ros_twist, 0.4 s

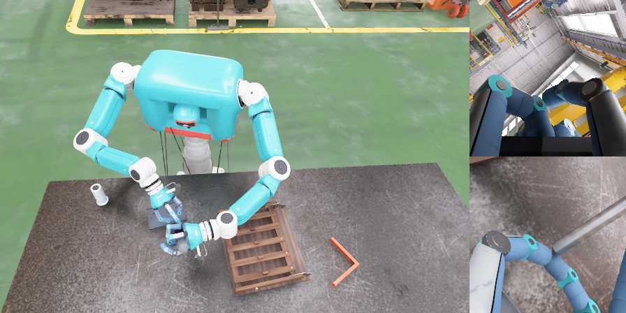R 541 76 115, 39 59 -71, 73 -67 -15, 0, tips 0 -5 111, 89 0 115, 0 5 111, -92 0 112. L 679 84 206, 50 -87 0, 85 49 -20, 0, tips 0 3 114, 6 0 78, 0 -11 77, -8 0 77. Base. Camera 1047 340 1105, -65 -8 -76, -18 98 4

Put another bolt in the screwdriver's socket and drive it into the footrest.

right_twist: {linear: {x: 0.000, y: 0.000, z: 0.000}, angular: {x: 0.00, y: 0.00, z: 0.00}}
right_gripper: {position: 0.000}
right_thumb: {thumb_x: 0.000, thumb_y: 0.000, thumb_z: 0.000}
right_index: {index_x: 0.000, index_y: 0.000, index_z: 0.000}
right_middle: {middle_x: 0.000, middle_y: 0.000, middle_z: 0.000}
right_ring: {ring_x: 0.000, ring_y: 0.000, ring_z: 0.000}
left_twist: {linear: {x: 0.000, y: 0.000, z: 0.000}, angular: {x: 0.00, y: 0.00, z: 0.00}}
left_gripper: {position: 0.005}
left_thumb: {thumb_x: 0.000, thumb_y: 0.005, thumb_z: 0.004}
left_index: {index_x: -0.001, index_y: 0.000, index_z: -0.003}
left_middle: {middle_x: 0.000, middle_y: 0.000, middle_z: 0.000}
left_ring: {ring_x: 0.000, ring_y: 0.000, ring_z: 0.000}
cmd_vel: {linear: {x: 0.000, y: 0.000}, angular: {z: 0.000}}
